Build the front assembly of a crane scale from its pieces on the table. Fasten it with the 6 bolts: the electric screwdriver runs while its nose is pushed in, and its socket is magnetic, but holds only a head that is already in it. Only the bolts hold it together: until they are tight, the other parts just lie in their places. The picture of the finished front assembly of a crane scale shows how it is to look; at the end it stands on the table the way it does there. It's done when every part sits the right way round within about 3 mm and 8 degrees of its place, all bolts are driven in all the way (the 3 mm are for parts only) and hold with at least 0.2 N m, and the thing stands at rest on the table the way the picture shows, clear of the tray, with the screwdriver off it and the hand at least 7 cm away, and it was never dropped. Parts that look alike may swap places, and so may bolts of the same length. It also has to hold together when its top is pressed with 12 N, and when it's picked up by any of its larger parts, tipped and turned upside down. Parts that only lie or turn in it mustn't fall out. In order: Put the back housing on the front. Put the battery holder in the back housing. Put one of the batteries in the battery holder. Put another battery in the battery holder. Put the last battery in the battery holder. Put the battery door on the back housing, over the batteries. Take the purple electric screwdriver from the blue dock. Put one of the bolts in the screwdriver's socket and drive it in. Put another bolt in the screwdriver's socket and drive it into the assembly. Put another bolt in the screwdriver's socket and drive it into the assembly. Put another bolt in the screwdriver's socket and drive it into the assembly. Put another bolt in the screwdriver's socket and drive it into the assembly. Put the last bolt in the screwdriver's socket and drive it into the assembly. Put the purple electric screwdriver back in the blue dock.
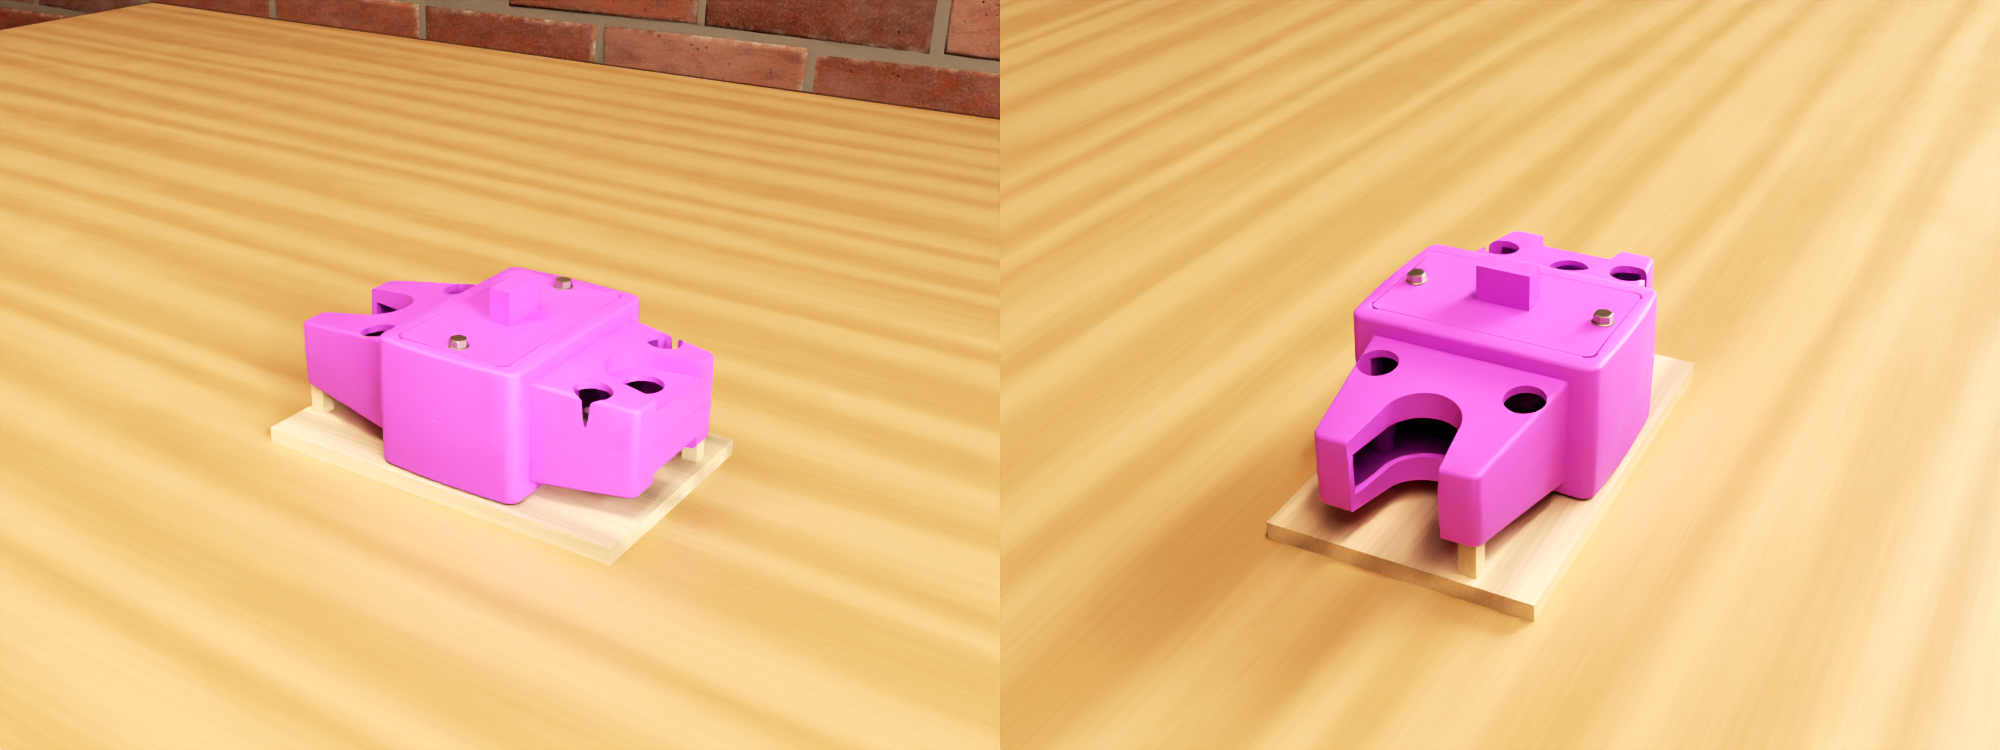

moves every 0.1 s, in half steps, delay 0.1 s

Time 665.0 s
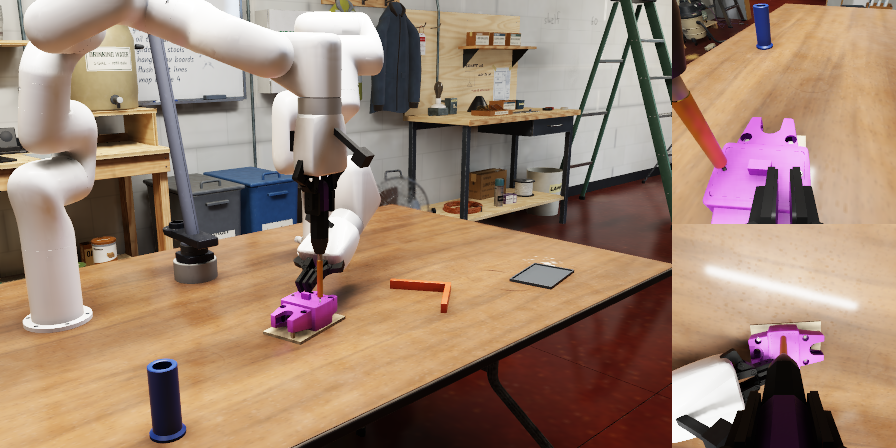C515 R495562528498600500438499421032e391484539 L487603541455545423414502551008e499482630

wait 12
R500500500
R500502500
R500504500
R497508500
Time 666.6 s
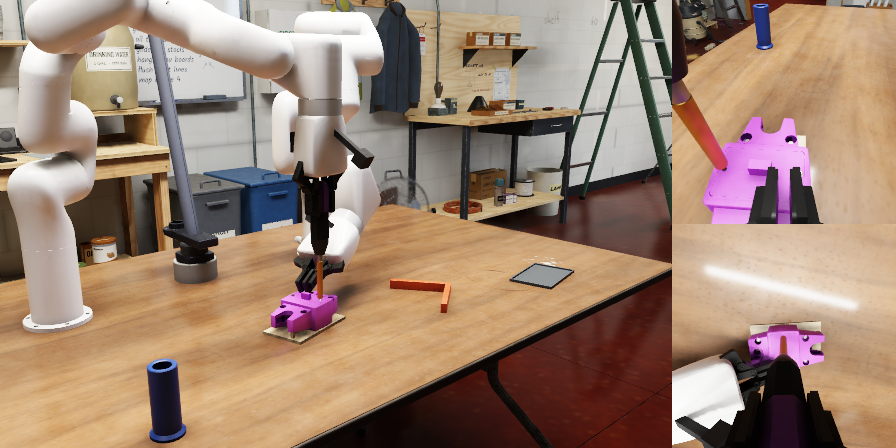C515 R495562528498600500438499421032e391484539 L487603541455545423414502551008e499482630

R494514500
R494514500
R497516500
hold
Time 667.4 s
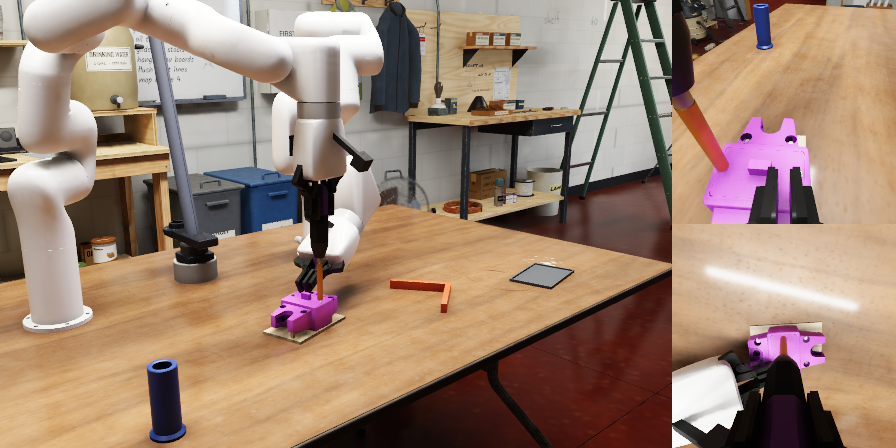C515 R495563528499600500438499421032e391484539 L487603541455545423414502551008e499482630

R497512500
hold
hold
hold
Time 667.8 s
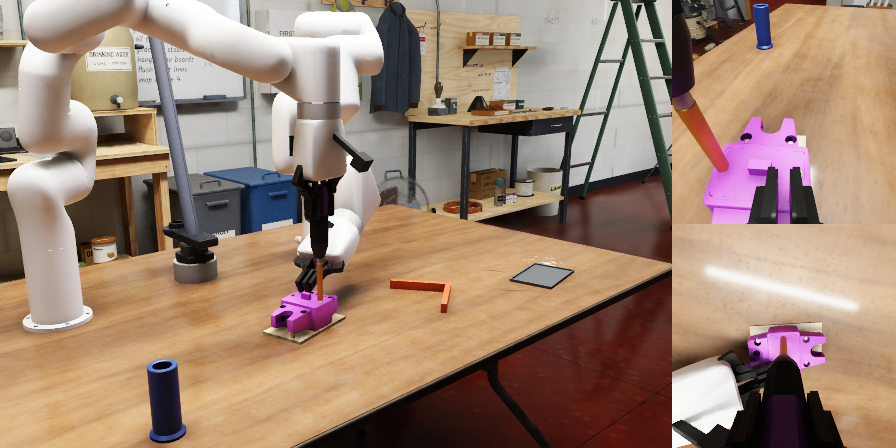C515 R495564528499600500438499421032e391484539 L487603541455545423414502551008e499482630

R497512500
hold
hold
hold
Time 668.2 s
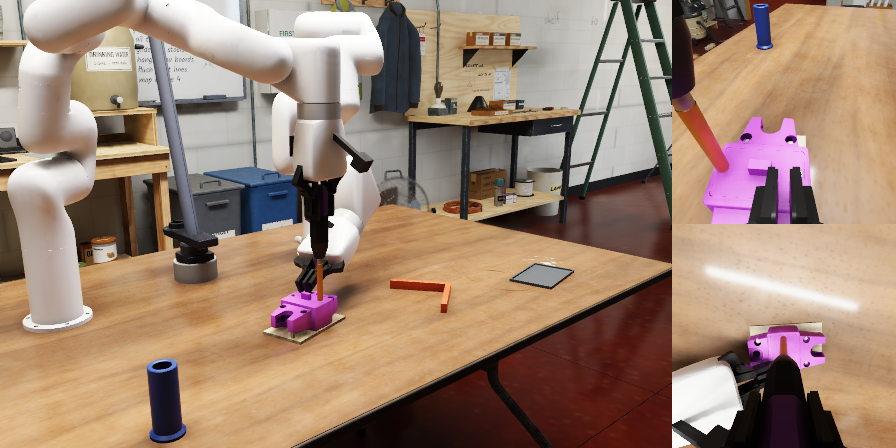C515 R495564528499600500438499421032e391484539 L487603541455545423414502551008e499482630

hold
hold
hold
hold
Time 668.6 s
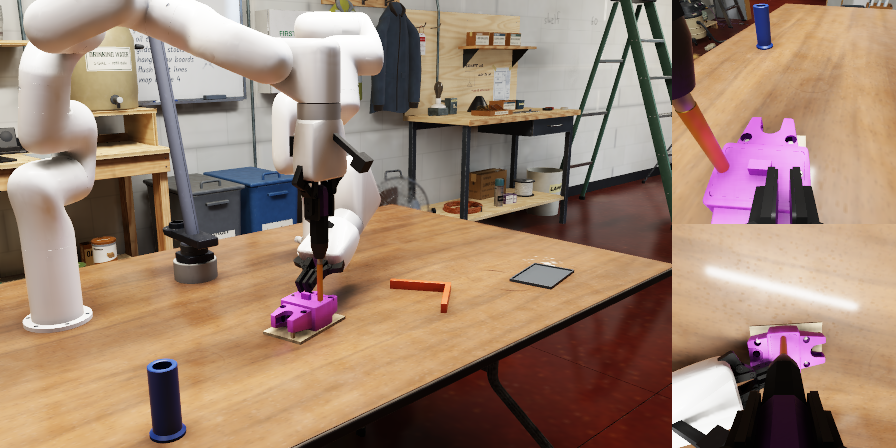C515 R495564528499600500438499421032e391484539 L487603541455545423414502551008e499482630

hold
hold
R496510502
hold
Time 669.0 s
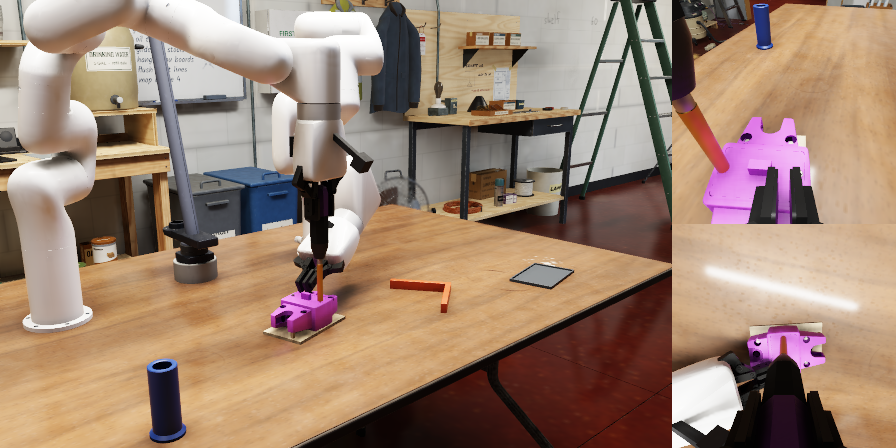C515 R495564528499600500438499421032e391484539 L487603541455545423414502551008e499482630

R497512500
R497512500
hold
hold
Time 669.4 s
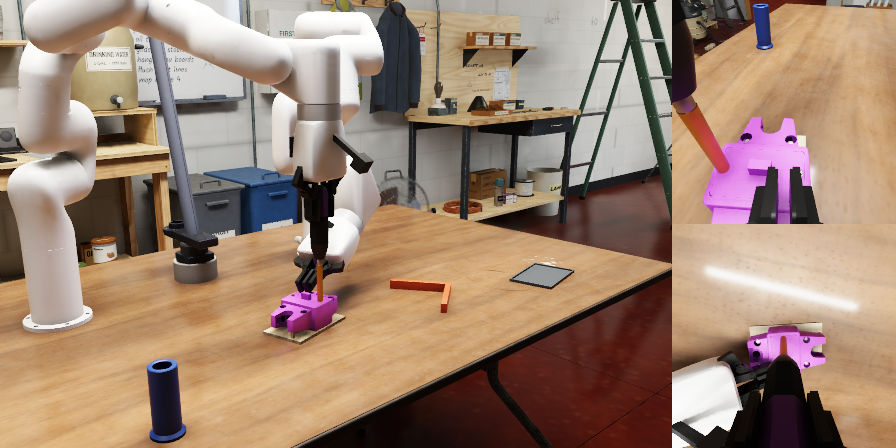C515 R495564528499600499438499421032e391484539 L487603541455545423414502551008e499482630

hold
R497512500
hold
R496512499
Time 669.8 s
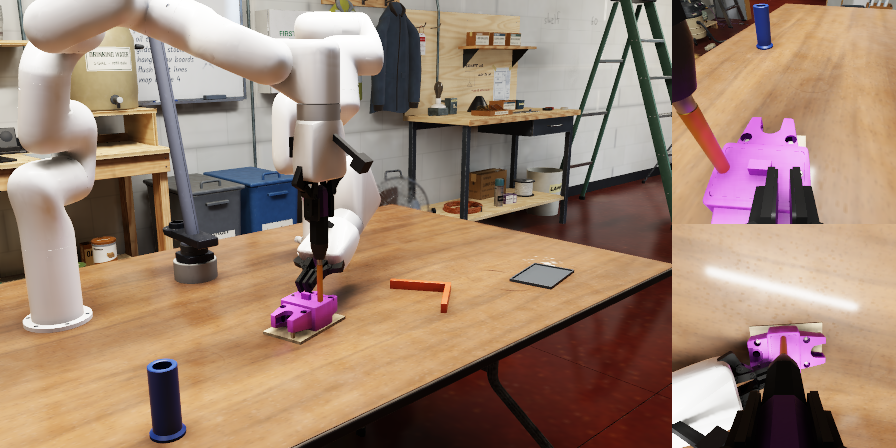C515 R495564528499600499438499421032e391484539 L487603541455545423414502551008e499482630

hold
hold
R497512500
hold
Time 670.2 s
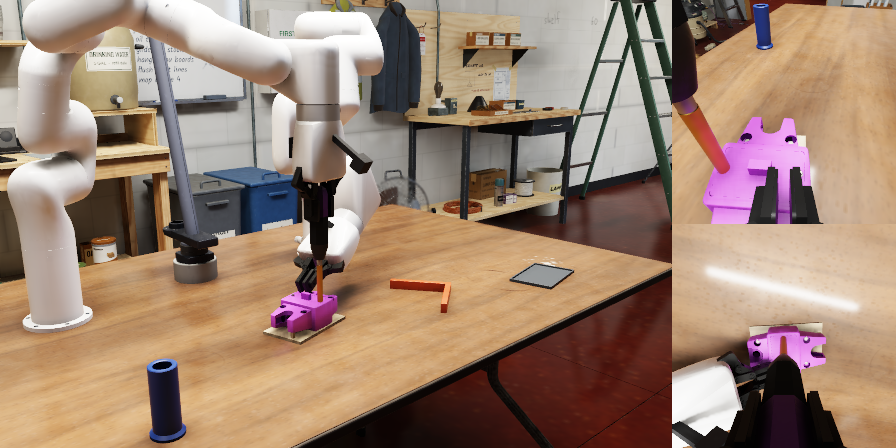C515 R495564528499600500438499421032e391484539 L487603541455545423414502551008e499482630

hold
hold
hold
hold
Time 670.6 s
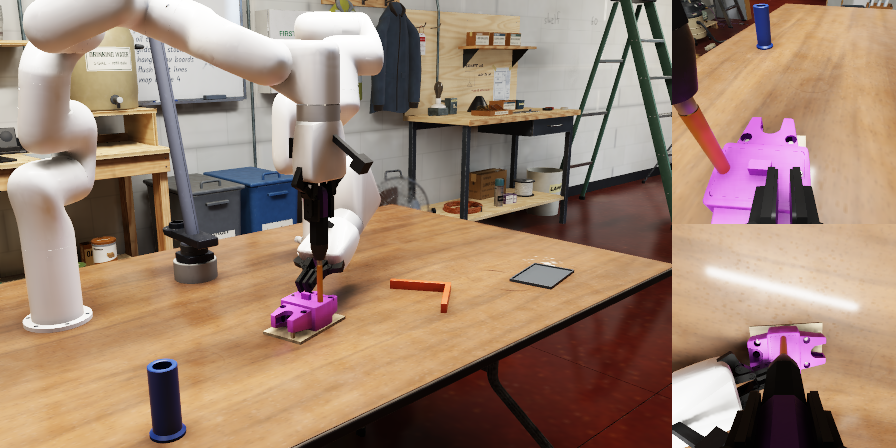C515 R495564528499600500438499421032e391484539 L487603541455545423414502551008e499482630

hold
hold
R497512500
hold
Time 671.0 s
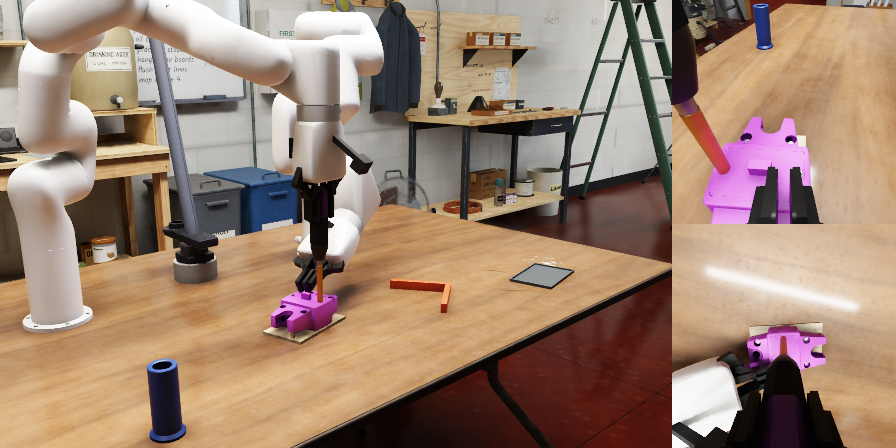C515 R495564528499600500438499421032e391484539 L487603541455545423414502551008e499482630

hold
R497512500
hold
hold
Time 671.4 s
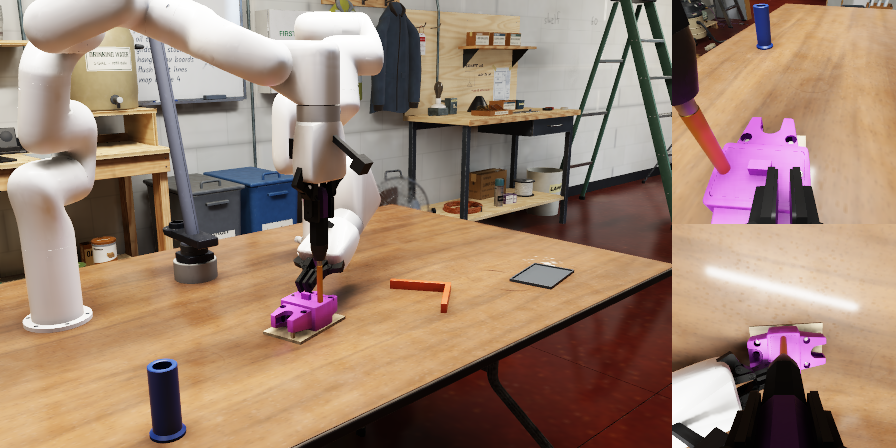C515 R495565528499600500438499421032e391484539 L487603541455545423414502551008e499482630

hold
R499506502
R502500501
R502498501
hold
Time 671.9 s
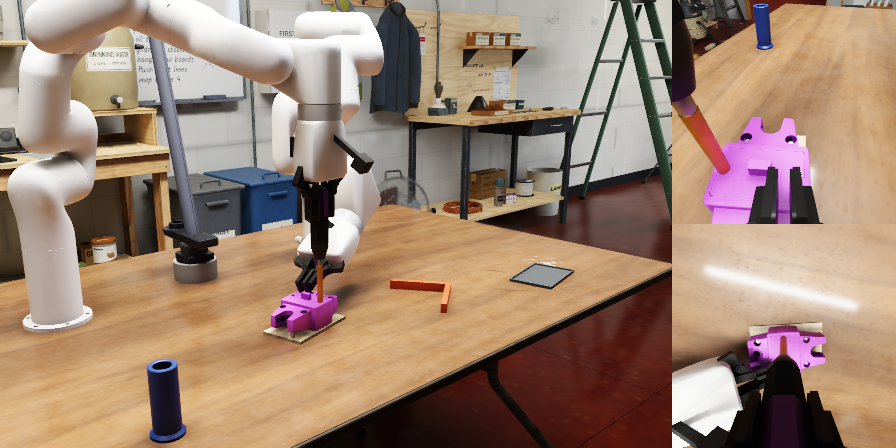C515 R495564528498600500438498421032e391484539 L487603541455545423414502551008e499482630

hold
hold
hold
hold
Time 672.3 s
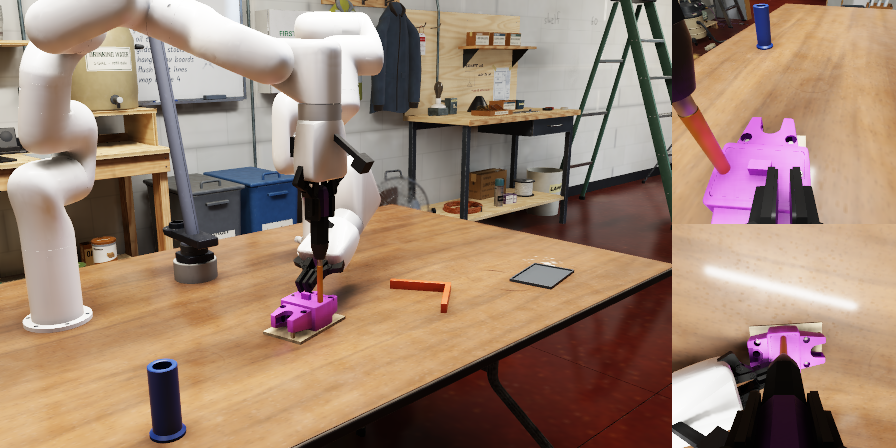C515 R495564528498600499438498421032e391484539 L487603541455545423414502551008e499482630

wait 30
R500500500
hold
R501496498
R503490500
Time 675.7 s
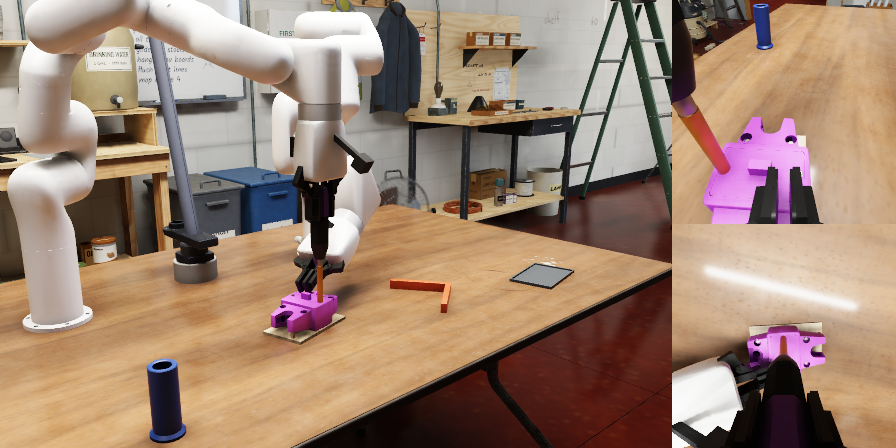C515 R495564528498600499438498421032e391484539 L487603541455545423414502551008e499482630

R502482501
R502470501 L498518509
R500458500 L499512504
R500452500 L500502503506500500500
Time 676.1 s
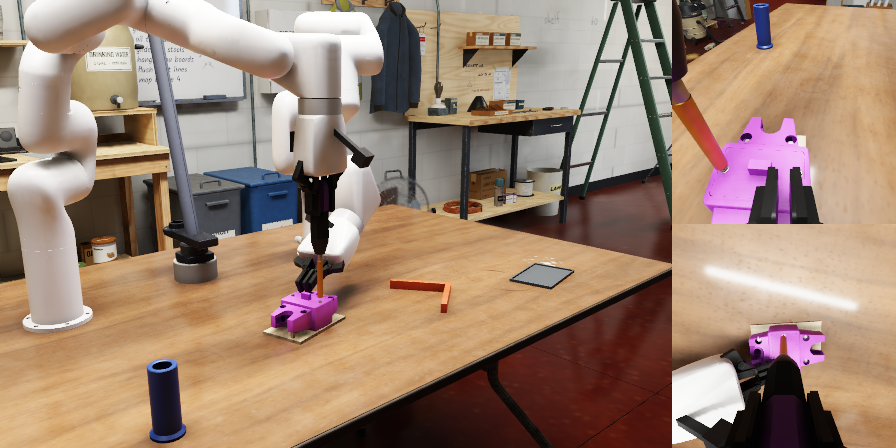C515 R496560528499600499438499421032e391484539 L487603541455545423414501551008e499482630

R498444496 L500488503
R496422483500496500500 L508470512504500498500
R483414465500492500500 L516452521507502495500
R465428436500488500500 L542452541524502487500
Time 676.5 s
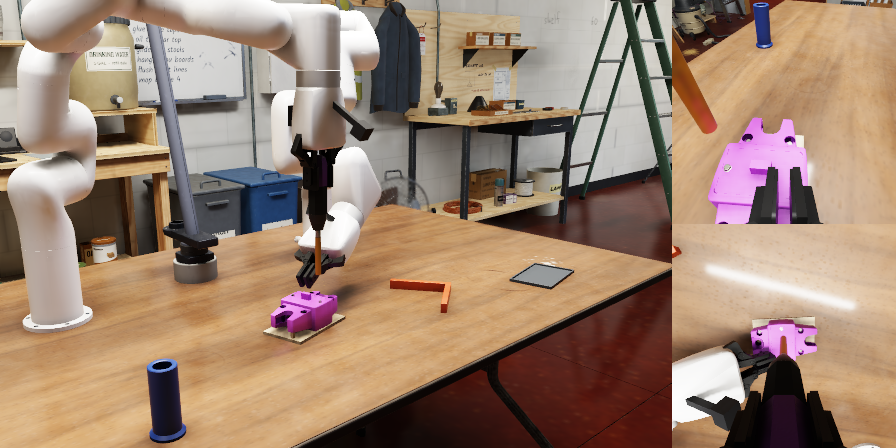C515 R494548526498600500440498420032e390483539 L488599542455547424414500551008e497481634

R450448413501486498500 L567456554541502477500
R443478407502486501500 L585464551550500469500
R444488411500488500500 L589472547554498467500e447510563
R451490419500486500500 L586478544555500466500e437512522
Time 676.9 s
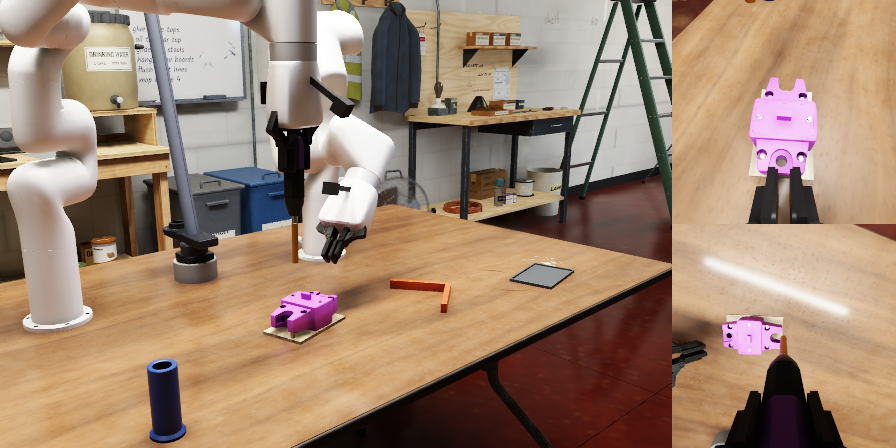C515 R484539509498600500447499415032e384482538 L502591553464573442415500552008e487480655

R449492409500484500500 L594482551564500462500
R442490398500484500500 L598488557565500461500
R441492400500482500500 L600490556561500462500
R441492403500480500500 L588492548551500470500e499496455
